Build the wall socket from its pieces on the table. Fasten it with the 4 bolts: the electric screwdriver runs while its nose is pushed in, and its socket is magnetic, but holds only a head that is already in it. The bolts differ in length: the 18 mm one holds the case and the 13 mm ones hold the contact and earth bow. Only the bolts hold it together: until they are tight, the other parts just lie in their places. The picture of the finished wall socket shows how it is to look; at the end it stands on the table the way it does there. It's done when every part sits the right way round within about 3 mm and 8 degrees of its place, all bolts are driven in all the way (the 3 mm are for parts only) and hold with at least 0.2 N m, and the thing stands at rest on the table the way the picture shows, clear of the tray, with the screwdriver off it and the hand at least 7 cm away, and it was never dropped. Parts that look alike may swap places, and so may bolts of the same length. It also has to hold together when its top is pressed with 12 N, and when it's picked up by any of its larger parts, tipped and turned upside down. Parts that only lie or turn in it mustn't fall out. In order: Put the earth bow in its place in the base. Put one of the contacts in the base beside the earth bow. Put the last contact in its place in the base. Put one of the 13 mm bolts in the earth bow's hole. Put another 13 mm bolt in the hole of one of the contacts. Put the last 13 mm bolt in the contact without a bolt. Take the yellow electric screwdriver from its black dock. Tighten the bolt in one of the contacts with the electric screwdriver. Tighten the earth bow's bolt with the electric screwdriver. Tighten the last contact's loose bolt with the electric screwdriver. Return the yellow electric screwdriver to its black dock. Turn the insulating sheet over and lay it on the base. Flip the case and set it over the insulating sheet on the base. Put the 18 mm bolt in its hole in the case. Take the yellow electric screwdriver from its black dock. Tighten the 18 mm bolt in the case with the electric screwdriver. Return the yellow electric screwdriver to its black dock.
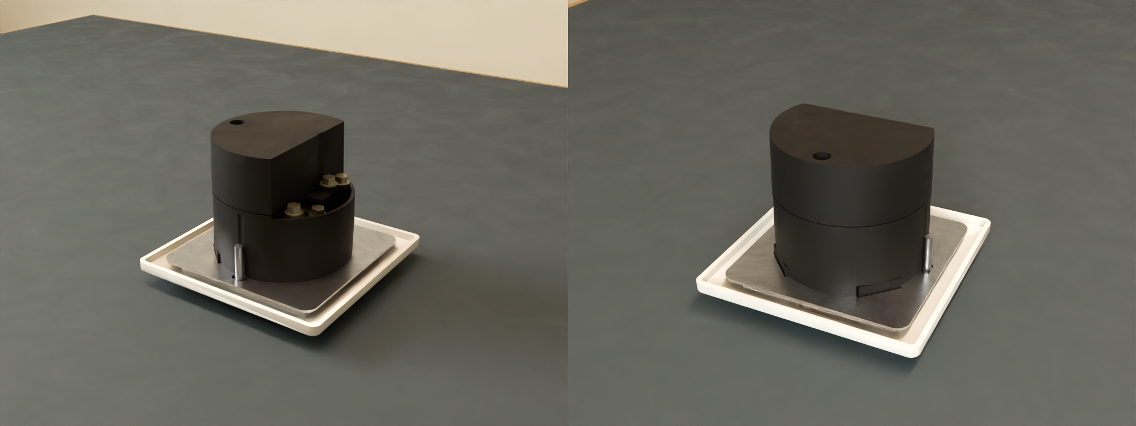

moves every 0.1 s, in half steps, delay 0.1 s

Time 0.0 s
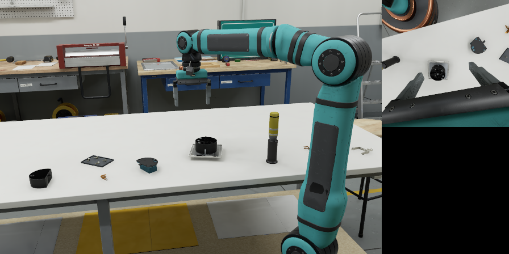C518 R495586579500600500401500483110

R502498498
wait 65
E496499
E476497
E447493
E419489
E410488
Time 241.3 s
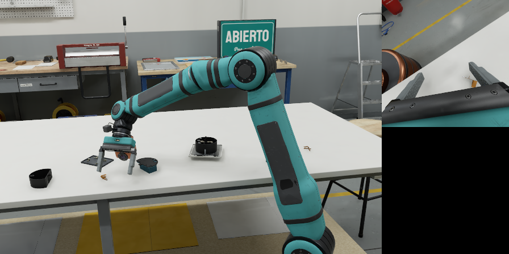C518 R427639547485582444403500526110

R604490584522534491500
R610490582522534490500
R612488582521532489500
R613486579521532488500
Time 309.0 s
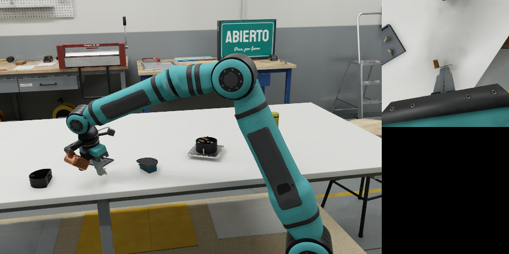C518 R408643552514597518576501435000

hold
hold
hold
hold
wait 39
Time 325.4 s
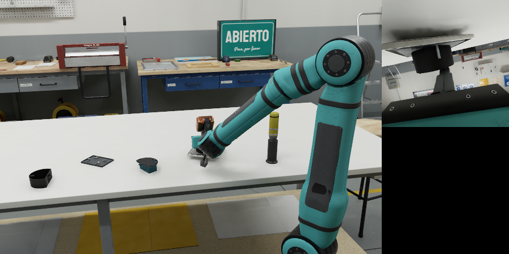C518 R505632608486527595401501485000

hold
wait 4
R500498498500500500514
R500498498500500500509
hold
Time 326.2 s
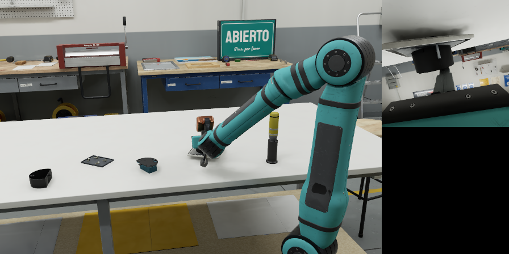C518 R505632608486527595401501485010

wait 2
R502494498
R502488498500500500509
R503478492
R502468486
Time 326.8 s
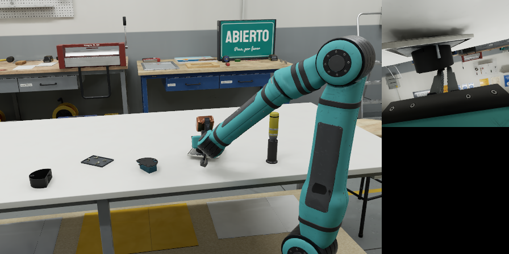C518 R505631608486527595401501486017

R501466480
R501472482
R502482486
hold
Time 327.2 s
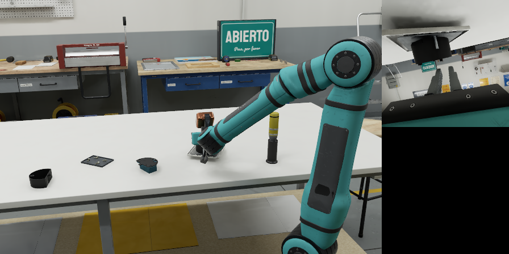C518 R505627605486527595401501485017

hold
hold
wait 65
R498498500500502502500
R488500498496504501500
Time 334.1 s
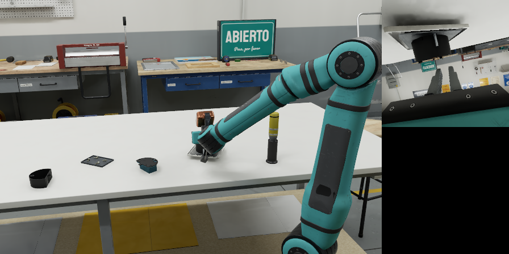C518 R505626605486527595401501485017

R472502496490508501500
R448504495482514498500
R426506495474520497500
R406510495468524499500
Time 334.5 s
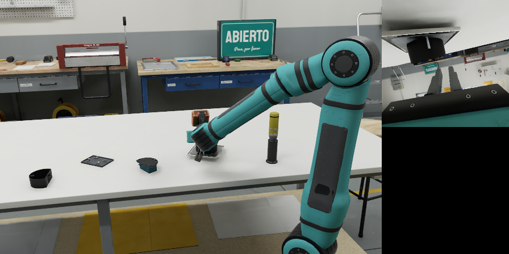C518 R499626604492533594400500491017

R398512493466526500500
R394514489464528501500
R396514487464528502500
R395516485464528504500
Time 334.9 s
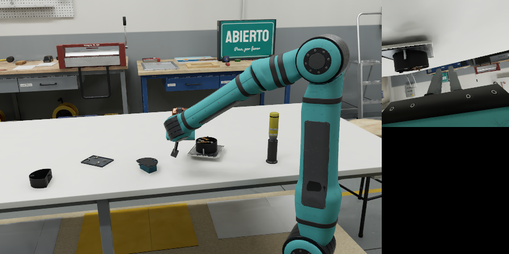C518 R482629603506551586400500507017

R394518484465528507500
R395518482465528507500
R395518482465528508500
R396514484465528510500
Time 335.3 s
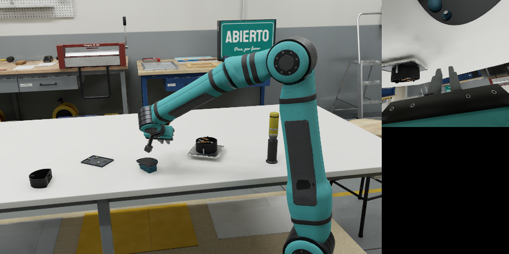C518 R464632601517567572403500523017

R397512486466528513500
R396510488467528514500
R394510489467526514500
R391510486467526515500
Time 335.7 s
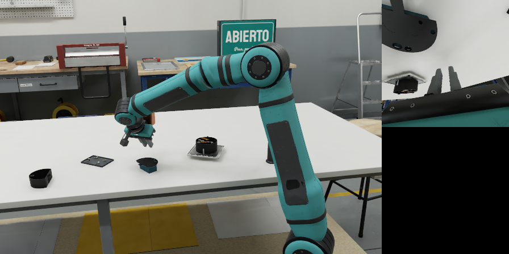C518 R446635599522581554408499539017

R388508485468528517500
R386508481470528520500
R385508482470528521500
R385508484469528522500
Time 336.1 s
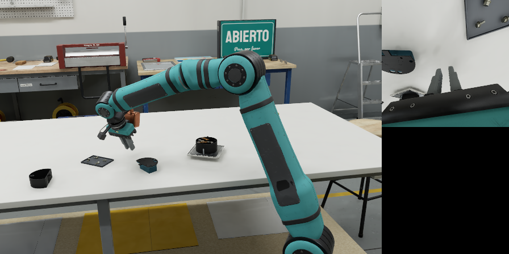C518 R427637596521591534416499554017

R386506487470528523500
R387506491471528524500
R390506491474526526500
R394504491477526525500
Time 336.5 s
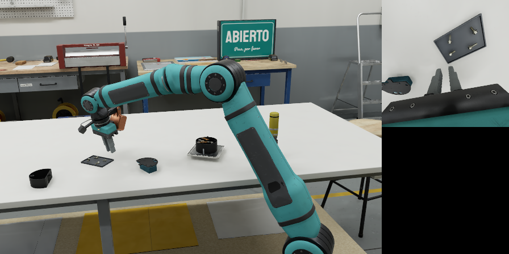C518 R407638594513598515426500567017

R404504491478524523500
R422502493485520518500
R447502495488514513500
R471500496
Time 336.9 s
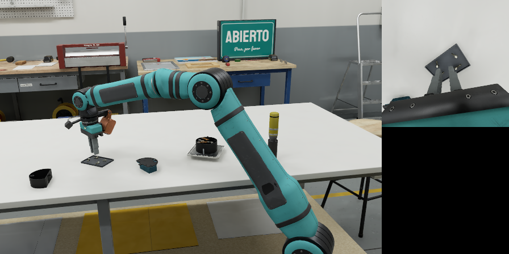C518 R392640593503600503435500576017

hold
hold
hold
hold
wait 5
